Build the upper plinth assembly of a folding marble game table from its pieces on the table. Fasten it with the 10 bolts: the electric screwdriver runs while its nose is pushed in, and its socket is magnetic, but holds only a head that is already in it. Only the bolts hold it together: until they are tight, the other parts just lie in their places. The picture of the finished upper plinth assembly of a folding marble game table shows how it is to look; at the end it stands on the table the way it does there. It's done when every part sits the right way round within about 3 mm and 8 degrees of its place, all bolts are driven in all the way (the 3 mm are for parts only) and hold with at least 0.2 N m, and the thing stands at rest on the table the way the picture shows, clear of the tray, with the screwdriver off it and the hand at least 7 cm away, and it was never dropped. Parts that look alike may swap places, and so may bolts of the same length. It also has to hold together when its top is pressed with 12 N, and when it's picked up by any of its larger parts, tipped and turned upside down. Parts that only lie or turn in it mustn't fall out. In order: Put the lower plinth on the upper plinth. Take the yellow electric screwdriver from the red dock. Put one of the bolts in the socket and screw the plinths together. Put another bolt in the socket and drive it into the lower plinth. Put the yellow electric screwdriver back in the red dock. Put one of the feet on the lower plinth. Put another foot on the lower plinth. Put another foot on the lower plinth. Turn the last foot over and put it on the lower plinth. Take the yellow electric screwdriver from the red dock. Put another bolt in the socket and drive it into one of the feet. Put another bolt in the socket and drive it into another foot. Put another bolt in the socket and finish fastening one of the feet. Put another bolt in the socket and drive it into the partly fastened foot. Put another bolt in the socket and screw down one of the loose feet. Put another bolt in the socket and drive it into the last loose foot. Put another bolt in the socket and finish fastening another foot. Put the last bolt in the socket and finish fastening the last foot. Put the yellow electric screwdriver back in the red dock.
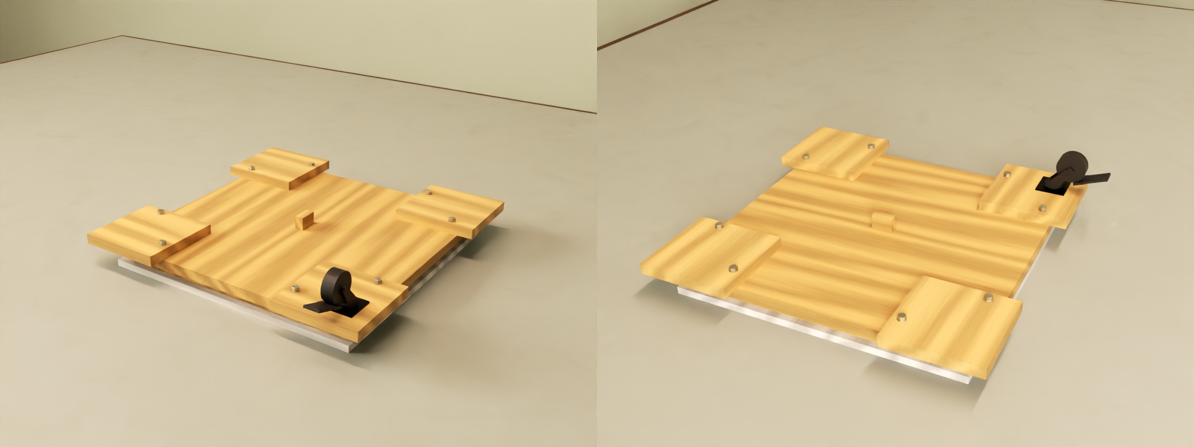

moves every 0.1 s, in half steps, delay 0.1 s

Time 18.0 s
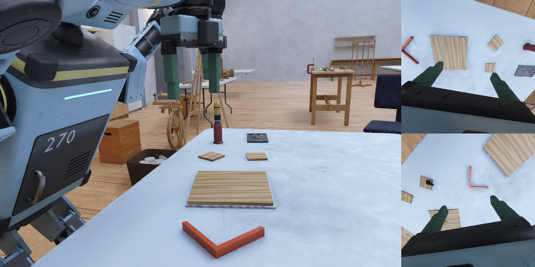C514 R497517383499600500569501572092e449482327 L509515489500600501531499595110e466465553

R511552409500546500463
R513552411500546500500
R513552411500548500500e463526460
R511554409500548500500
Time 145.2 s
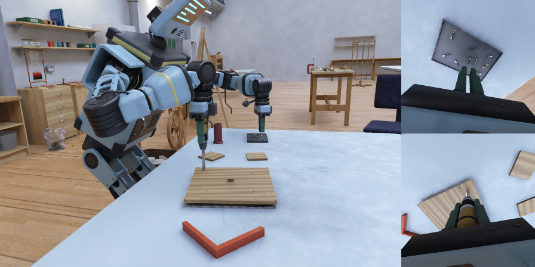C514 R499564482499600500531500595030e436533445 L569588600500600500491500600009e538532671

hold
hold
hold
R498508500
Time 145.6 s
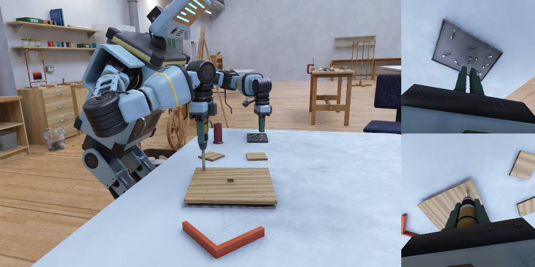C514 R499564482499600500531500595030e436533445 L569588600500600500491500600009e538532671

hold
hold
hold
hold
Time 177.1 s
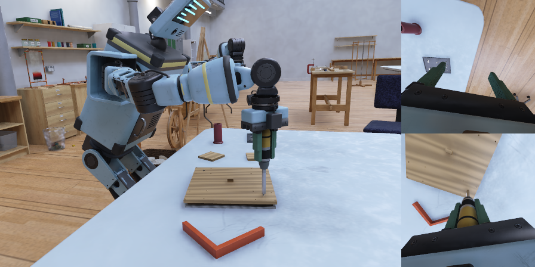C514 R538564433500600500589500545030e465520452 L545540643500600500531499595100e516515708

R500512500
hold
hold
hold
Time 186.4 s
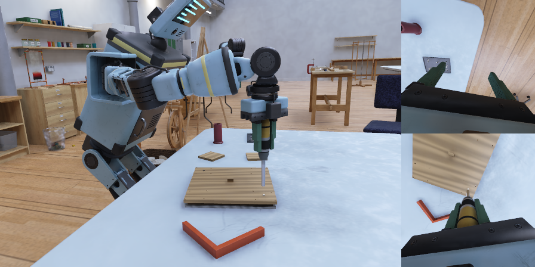C514 R537556434500600500589500545030e465517452 L546540643500600501531499595100e516515708

R489472577500490500500
R488482595500486500500e483492492
R485490603502484502500
R483492605502484502500e494490497
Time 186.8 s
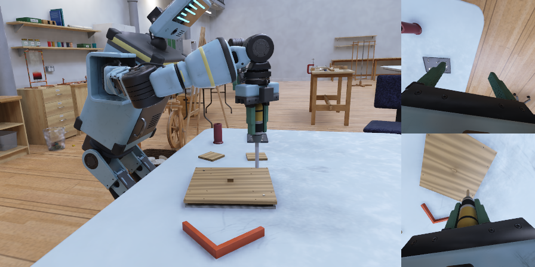C514 R535549449500600499585500552030e461516450 L546540643500600501531499595100e516515708

R484494609502484500500e498484500
R486492609502484500500 Le500502500
R487494607502484500500e517494508
R487498605502484502500e521484511
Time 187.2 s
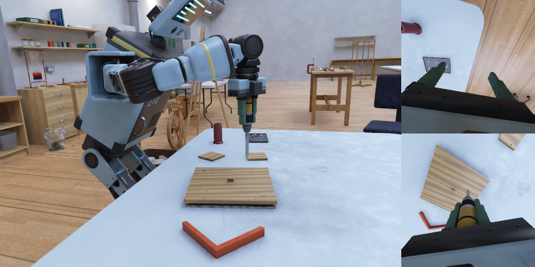C514 R532548471500600500579500562030e461513450 L546540643500600500531499595100e515514708

R487492605502486500500e526474514
R485492607502486500500 Le500502500
R483490607500484500500e539494526
R485484607500484500500e542490530
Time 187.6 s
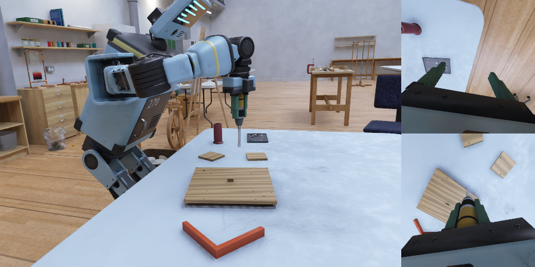C514 R529548494499600500571501570030e466510453 L546541643500600501531499595100e516516707

R483496605502484502500e544478533 Le500504500
R487490605502484500500
R485490603500484500500
R487488603500484500500e551484550
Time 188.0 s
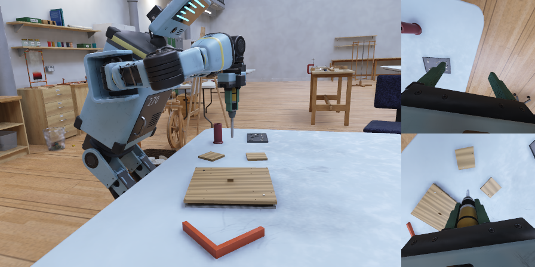C514 R526545517499600500562501578030e476506460 L546541643500600501531499595100e516515708

R485492603502484500500 Le500500500
R485492605502484500500e552484560
R483492607500484500500 Le502504500
R483486607500484500500
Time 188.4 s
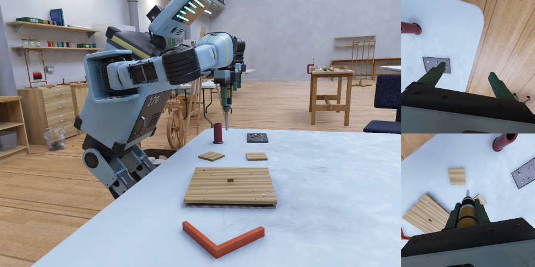C514 R522544539499600500553501585030e487503472 L546541643500600501531499595100e516515708

R483488607502484500500
R485492607502486500500
R485492607500486500500
R485492605500484500500
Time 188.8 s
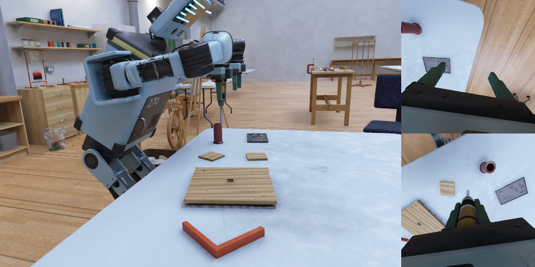C514 R519541562499600500543501590030e498500489 L546540643500600501531499595100e516514708

R489494591502486498500
R492496574502490498500
R495496552500492500500
R497496532500494500500
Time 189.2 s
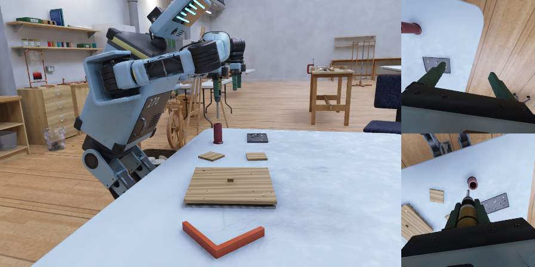C514 R516540582499600500534501594030e503498507 L546541643500600501531499595100e516514708

R498498514
hold
hold
hold
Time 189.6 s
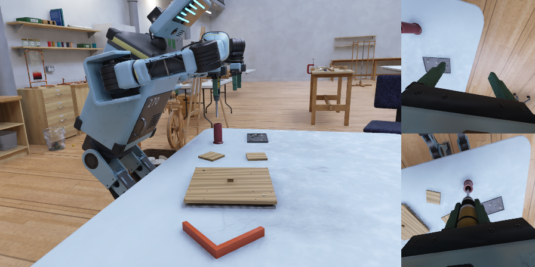C514 R516540586499600500531501595030e504498511 L546540643500600501531499595100e516514708

hold
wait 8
R502504500
R502510500
R502522500
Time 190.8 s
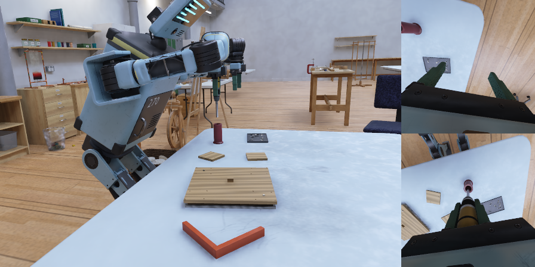C514 R516540586499600500531501595030e504498511 L546540643500600501531499595100e516514708

R500534500
R502546500
R504554501
R502560500e503526494
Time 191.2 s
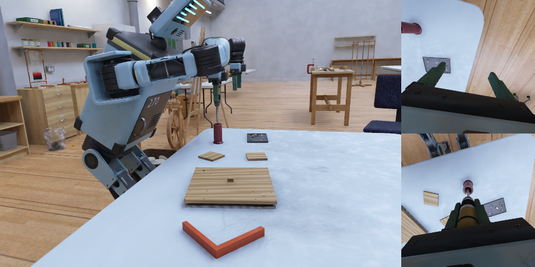C514 R517548586499600500531501595030e505502511 L546540643500600501531499595100e516514708

R500562498 Le500500500
R500554498
R500542500
R500534502
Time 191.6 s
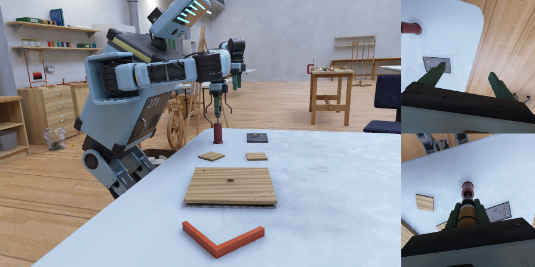C514 R517560586499600500531501595030e505508510 L546540643500600500531499595100e516514708

R500520502
R500510502
R498502500
hold
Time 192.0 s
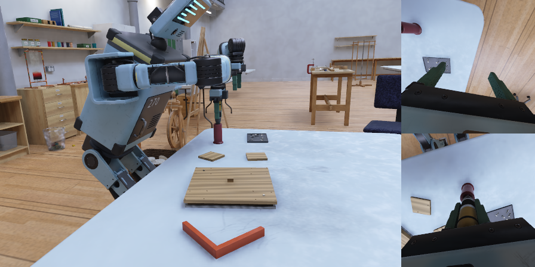C514 R517566586499600500531501595030e505511510 L546541643500600501531499595100e516514708

hold
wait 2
R500502500
R500504500
R500508500
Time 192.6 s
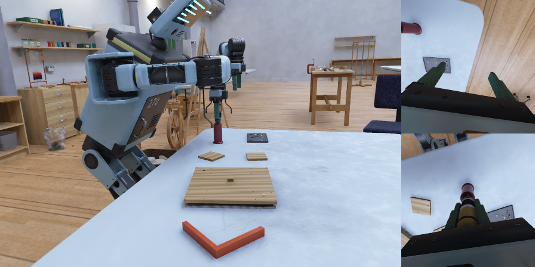C514 R517566586499600500531501595030e505511510 L546540643500600501531499595100e516514708

R500510500
R500512502
R500510502
R502508500
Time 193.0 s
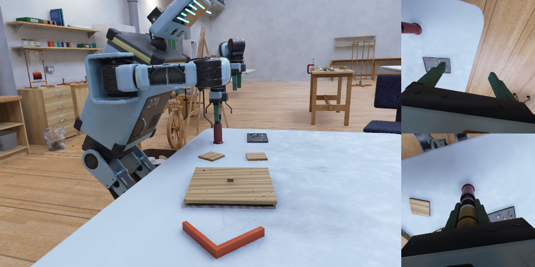C514 R516569586499600499531501595030e505512510 L546540643500600501531499595100e516514708

R502496500
hold
hold
hold
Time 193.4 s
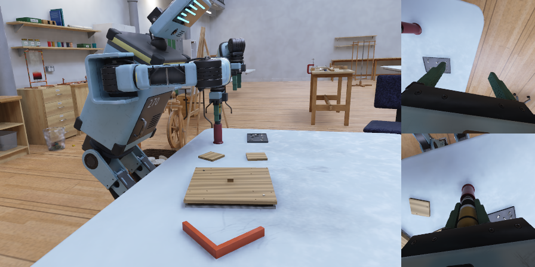C514 R516569586499600500531501595030e505512510 L546540643500600501531499595100e516514708

hold
hold
hold
R502500502500502500530
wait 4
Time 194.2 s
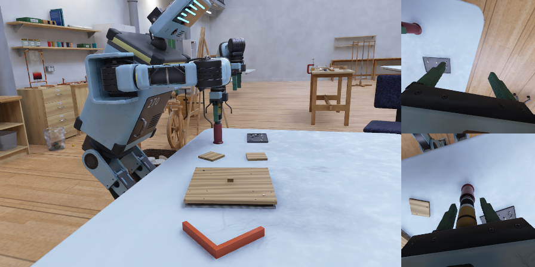C514 R517569586499600500532501595060e505512510 L546541643500600501531499595100e516514708

hold
R500496500
R500486500
R502472500
R502456500
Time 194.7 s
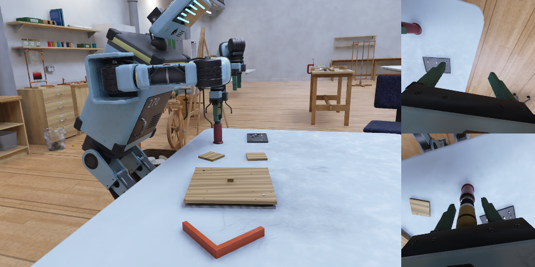C514 R517567586499600500532501595060e505512510 L546541643500600501531499595100e516514708

R502438500
R500422500
R500418498
R500426498
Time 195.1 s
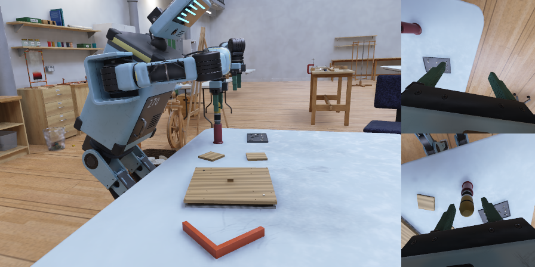C514 R517555586499600500532501595060e505505510 L546541643500600501531499595100e516514708

R500440500
R498456500
R498474500
R500488500
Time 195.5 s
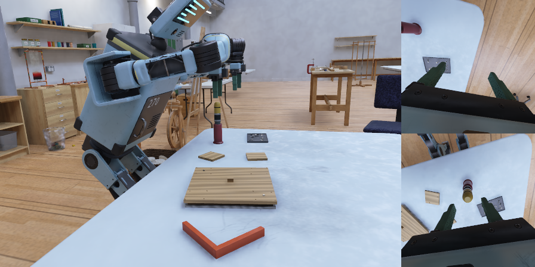C514 R517541586499600500532501595060e504498511 L546541643500600501531499595100e516514708

hold
hold
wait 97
R499500492
R497500479500504500540
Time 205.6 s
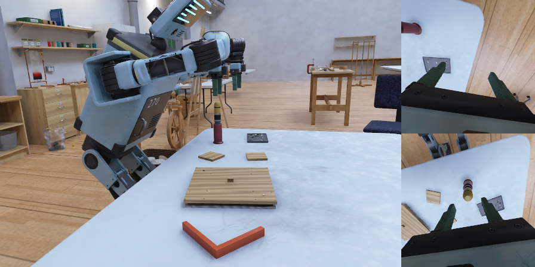C514 R517540586499600500532501595060e504497511 L546540643500600501531499595100e516514708

R492500460500510500500
R486500441500514500500
R483500421500518500500
R479500406500522500500e467500408
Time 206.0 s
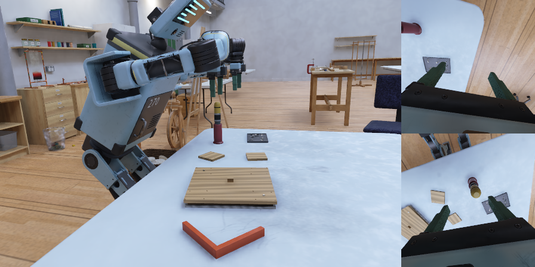C514 R515540578499600500538501593097e502498503 L546541643500600500531499595100e516514708

R478502400500524500500 Le500500500
R480500400500524500500
R483504405500522500500
R482522411498522502500
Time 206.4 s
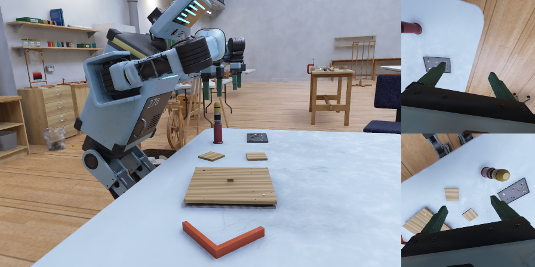C514 R511539557500600501553500585100e494497483 L546540643501600500531500595100e516514708

R484536425498518500500
R488554440500514500500
R492572454500510500500
R495586467500508500500
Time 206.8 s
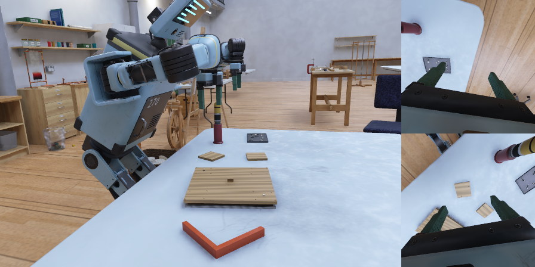C514 R507548541500600500564500577100e484504468 L546541643500600500531499595100e516514708

R495596475500506500500
R497598479498506500500
R499588482
R500574486500502500500
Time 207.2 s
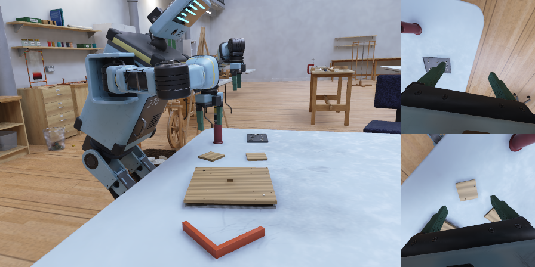C514 R506567535500600500568500573100e479516463 L546540643500600500531499595100e516514708

R499550492500502500500
R500532498
R500516500
hold
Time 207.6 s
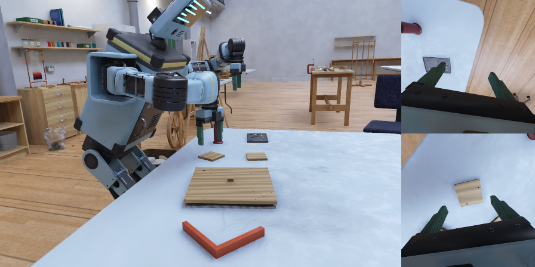C514 R506580533499600499569501572100e477523462 L546540643500600501531499595100e516514708

hold
hold
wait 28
R500504500
R500512500500500500492e500498500
